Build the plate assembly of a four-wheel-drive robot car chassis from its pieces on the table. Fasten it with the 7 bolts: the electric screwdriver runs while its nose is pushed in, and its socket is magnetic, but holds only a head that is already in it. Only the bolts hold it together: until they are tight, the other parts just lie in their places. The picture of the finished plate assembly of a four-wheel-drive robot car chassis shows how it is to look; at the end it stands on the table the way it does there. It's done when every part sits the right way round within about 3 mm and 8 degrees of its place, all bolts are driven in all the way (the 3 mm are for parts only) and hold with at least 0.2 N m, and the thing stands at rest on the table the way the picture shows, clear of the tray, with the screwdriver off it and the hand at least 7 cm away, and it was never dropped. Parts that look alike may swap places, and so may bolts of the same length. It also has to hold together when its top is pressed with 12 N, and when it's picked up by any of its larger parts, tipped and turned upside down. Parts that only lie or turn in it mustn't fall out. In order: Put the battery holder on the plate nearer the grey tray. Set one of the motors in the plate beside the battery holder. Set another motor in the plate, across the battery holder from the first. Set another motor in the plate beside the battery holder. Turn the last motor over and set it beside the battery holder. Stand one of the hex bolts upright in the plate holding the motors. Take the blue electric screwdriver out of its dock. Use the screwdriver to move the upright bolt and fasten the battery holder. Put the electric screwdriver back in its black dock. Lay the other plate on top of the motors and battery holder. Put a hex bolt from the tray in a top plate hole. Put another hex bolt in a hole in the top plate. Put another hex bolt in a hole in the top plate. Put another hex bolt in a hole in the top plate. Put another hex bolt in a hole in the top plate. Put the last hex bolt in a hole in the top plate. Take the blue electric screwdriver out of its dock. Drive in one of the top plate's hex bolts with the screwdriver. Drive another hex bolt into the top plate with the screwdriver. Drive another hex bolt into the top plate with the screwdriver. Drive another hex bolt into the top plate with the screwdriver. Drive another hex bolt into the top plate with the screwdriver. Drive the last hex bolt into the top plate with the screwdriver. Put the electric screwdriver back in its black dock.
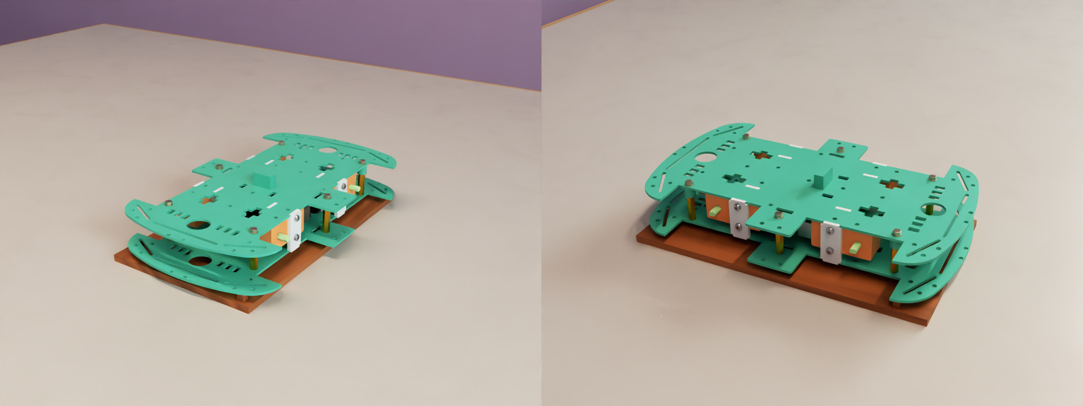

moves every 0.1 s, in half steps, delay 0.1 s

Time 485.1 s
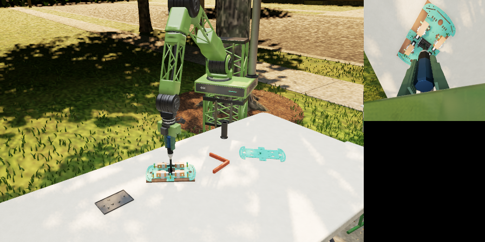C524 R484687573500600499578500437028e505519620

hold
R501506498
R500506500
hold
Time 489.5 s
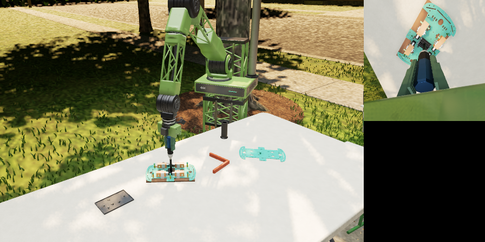C524 R484687573499600499578500437028e505520620

hold
hold
hold
hold
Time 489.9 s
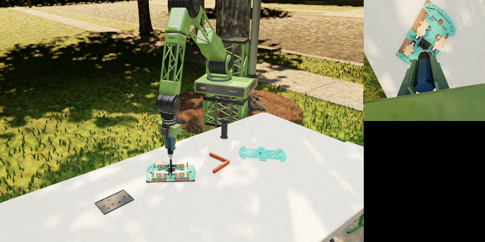C524 R484687573500600499578499437028e505520620

hold
hold
hold
hold
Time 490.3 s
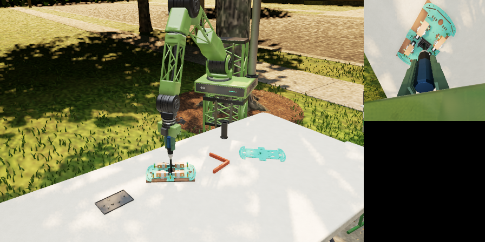C524 R484687573500600499578499437028e505520620

hold
hold
hold
hold
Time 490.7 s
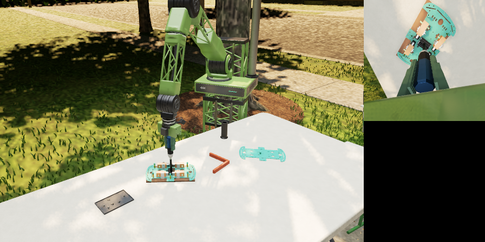C524 R484687573500600499578499437028e505520620

hold
hold
hold
hold
